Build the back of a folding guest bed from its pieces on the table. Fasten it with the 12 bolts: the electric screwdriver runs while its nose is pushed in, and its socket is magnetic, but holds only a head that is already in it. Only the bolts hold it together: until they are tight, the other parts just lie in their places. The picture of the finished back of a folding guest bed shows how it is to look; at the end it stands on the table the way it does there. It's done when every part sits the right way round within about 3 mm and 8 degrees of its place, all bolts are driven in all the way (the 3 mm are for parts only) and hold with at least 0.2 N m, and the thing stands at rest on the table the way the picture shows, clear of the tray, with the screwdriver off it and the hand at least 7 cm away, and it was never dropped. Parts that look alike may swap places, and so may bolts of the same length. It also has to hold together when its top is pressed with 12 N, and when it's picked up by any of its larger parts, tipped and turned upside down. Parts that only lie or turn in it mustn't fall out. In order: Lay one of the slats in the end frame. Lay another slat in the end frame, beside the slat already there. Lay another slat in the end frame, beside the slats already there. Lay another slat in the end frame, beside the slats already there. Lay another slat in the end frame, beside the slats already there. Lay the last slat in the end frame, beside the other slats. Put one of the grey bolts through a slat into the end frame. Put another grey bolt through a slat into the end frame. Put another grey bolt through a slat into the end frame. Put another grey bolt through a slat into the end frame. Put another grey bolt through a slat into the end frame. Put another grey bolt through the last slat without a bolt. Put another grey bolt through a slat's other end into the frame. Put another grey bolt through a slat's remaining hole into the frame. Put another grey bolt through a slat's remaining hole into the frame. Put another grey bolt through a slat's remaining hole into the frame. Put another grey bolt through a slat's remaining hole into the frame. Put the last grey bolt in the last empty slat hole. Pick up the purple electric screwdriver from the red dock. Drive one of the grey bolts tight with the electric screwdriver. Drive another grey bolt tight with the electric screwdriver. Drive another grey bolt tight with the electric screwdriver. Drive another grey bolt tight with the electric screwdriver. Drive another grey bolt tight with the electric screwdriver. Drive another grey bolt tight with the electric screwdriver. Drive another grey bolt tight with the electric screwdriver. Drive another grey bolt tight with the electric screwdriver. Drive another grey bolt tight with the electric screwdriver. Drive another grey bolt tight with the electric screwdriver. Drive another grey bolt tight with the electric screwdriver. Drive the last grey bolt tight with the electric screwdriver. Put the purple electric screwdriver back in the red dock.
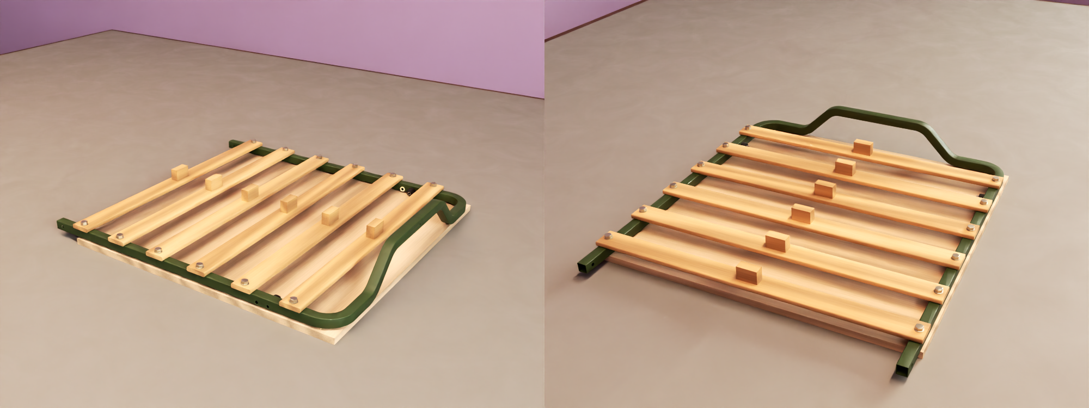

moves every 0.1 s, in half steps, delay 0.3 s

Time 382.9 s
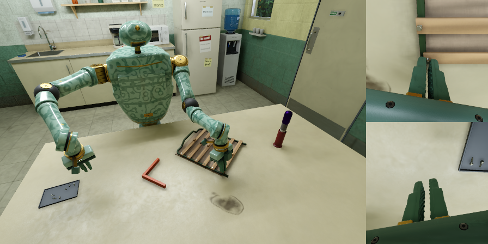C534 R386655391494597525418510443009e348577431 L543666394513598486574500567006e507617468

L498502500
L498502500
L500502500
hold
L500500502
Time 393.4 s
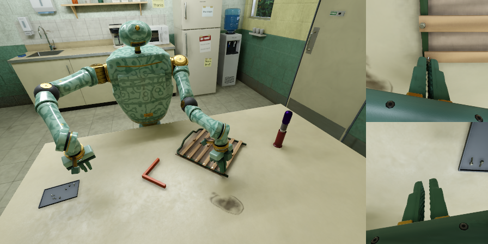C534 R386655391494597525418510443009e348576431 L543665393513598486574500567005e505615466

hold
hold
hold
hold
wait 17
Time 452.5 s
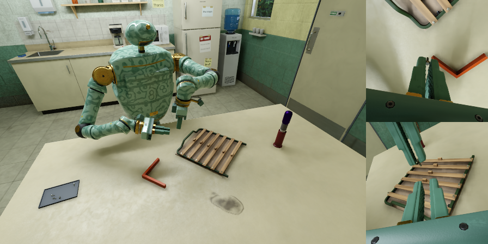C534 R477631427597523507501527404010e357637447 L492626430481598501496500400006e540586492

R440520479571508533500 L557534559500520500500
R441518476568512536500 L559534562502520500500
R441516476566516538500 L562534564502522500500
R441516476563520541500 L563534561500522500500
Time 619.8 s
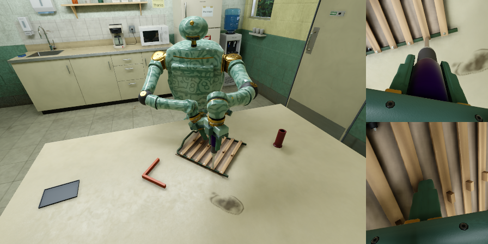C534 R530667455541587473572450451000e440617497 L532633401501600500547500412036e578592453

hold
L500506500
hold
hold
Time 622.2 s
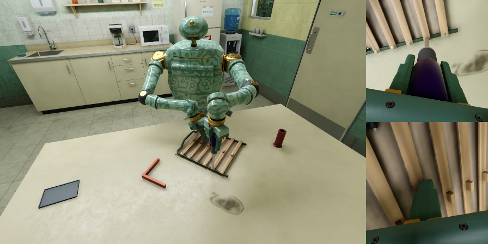C534 R530667455541587473572450451000e440617497 L532634401501600500548500412036e579590453

hold
hold
hold
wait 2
L500502500
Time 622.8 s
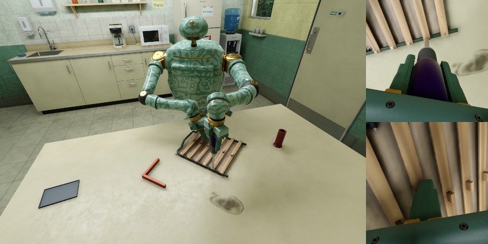C534 R530667455541587473572450451000e440617497 L532634401501600500547500412036e579590453

L500498500
L500490500
L502480500
L498468500
L492472508
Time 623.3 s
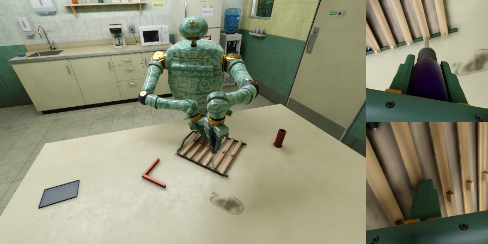C534 R530667455541587473572450451000e440617497 L532633401501600500547500412036e580589453

L479484515
L465492524
L460500530
L468508524
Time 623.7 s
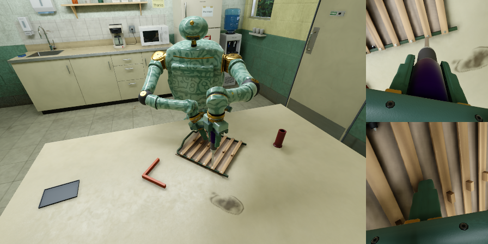C534 R530667455541587473572451451000e440617497 L529628402501600500547500412036e579587453

L482510512
L493506504
L498504500
L500500500
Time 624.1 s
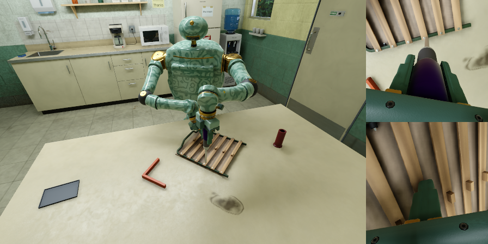C534 R530667455541587473572450451000e440617497 L523629407501600500547500412036e577587453

hold
hold
hold
hold
hold
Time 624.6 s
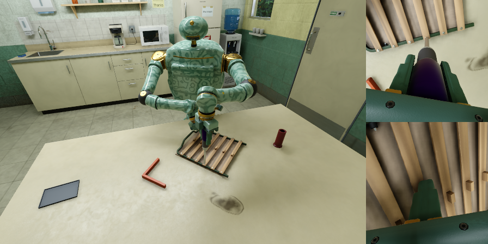C534 R530667455541587473572451451000e440617497 L522630407501600500547500412036e577588453

hold
L500502500
L500506500
L500506500
L500506500
L500508500
L500510500
L500508500500488498500
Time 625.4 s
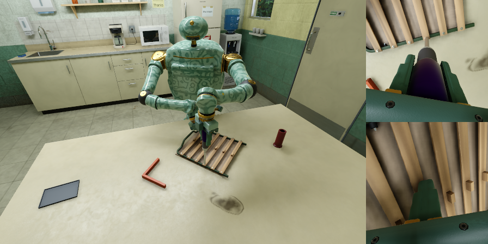C534 R530667455541587473572451451000e440617497 L522631407501600500547500412036e576589453

L500506500500472498500
L502506500500464500500
L504506499500464500500
L502506500500464500500
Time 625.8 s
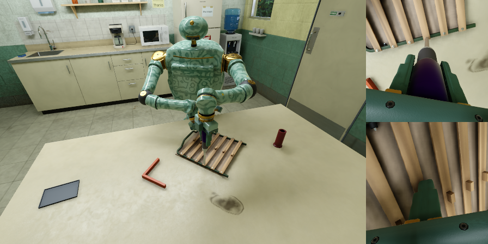C534 R530667455541587473572450451000e440617497 L522632407501600500553500415036e576588453

L502508500500462498500
L504508499500462498500
L504506499500464498500
L503506497500464498500
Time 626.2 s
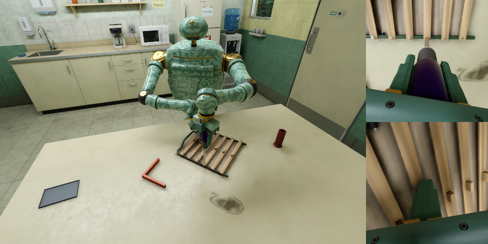C534 R530667455541587473572450451000e440617497 L522632407500600500574500433036e577587453

L503508497500464498500
L502506500500462500500
L502506500500462500500
L502506500500464500500
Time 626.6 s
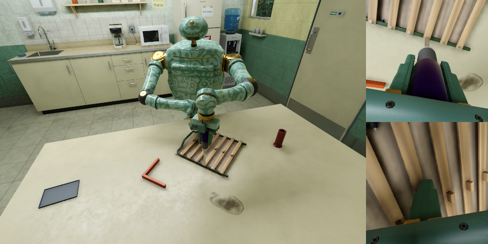C534 R530667455541587473572450451000e440617497 L522632407501600500590500455036e577586453

L502506500500464500500
L502506500500476500500
L502506500500490500500
hold
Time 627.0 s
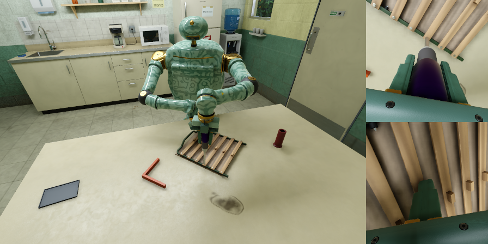C534 R530667455541587473572450451000e440617497 L522633407500600500598500482036e577584452

hold
hold
hold
L502508500
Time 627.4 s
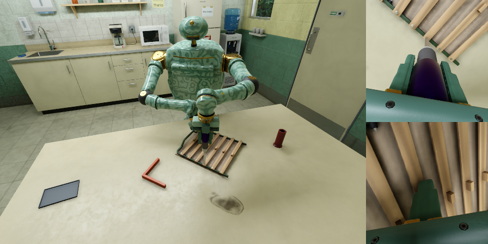C534 R530667455541587473572450451000e440617497 L522633407500600500599500490036e578584452

hold
hold
L502508500
hold
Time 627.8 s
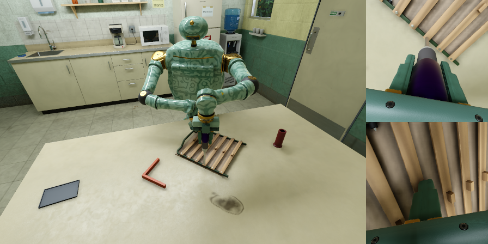C534 R530667455541587473572450451000e440617497 L522633407500600500599500490036e578584452

hold
hold
L502508500
hold
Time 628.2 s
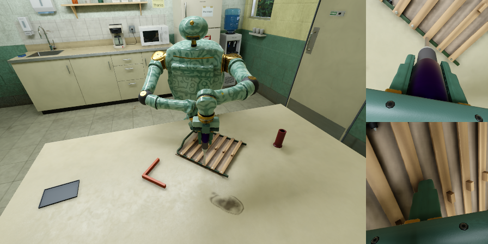C534 R530667455541587473572450451000e440617497 L522633407500600500599500490036e578584452

hold
L502508500
hold
hold
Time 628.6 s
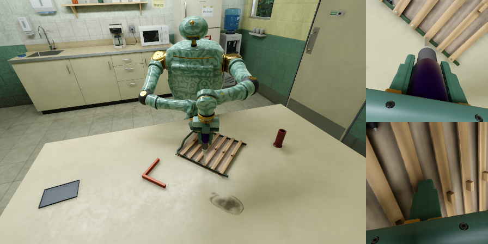C534 R530667455541587473572450451000e440617497 L522633407500600500599500490036e578584452

L502508500
hold
hold
hold
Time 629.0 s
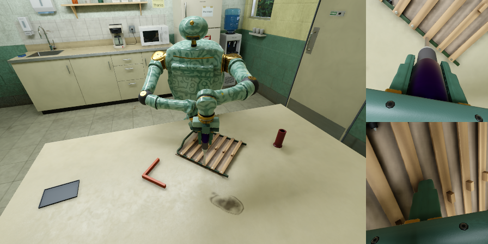C534 R530667455541587473572450451000e440617497 L522633407500600500599500490036e578584452

hold
hold
Le502486500
L502508500
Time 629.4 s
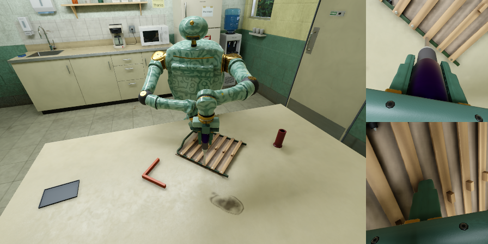C534 R530667455541587473572450451000e440617497 L522633407500600500599500490036e578584452

hold
hold
L502508498
hold
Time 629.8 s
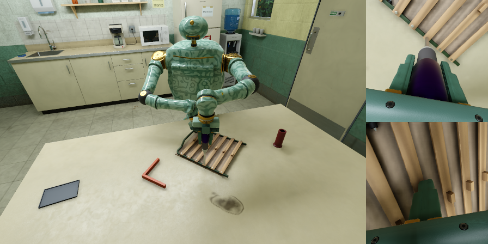C534 R530667455541587473572450451000e440616498 L522633407500600499599500490036e578582452

L502508500
hold
hold
hold
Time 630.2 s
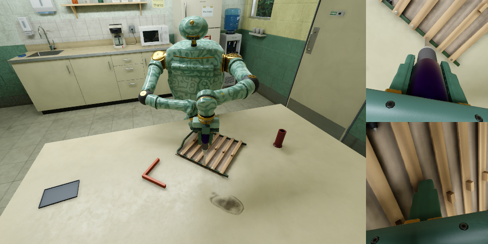C534 R530667455541587473572450451000e440616498 L522634407500600500599500489036e578582452

hold
L502508500
hold
hold
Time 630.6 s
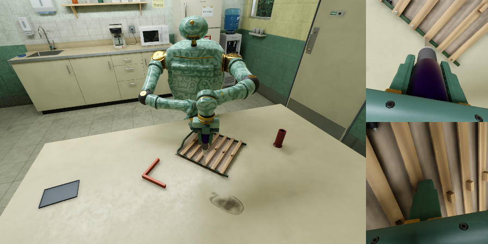C534 R530667455541587473572450451000e440616498 L522634407500600500600500490036e578582452

hold
hold
hold
hold
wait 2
